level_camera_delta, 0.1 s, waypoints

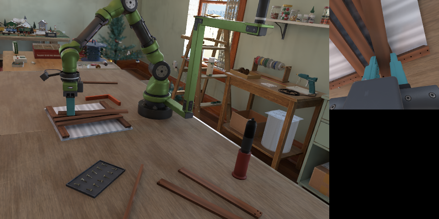R -321 405 953, 0 100 0, 32 0 -95, 25. Camera 476, 4 36 93, 99 -11 0

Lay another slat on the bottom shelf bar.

R515520460500478500475
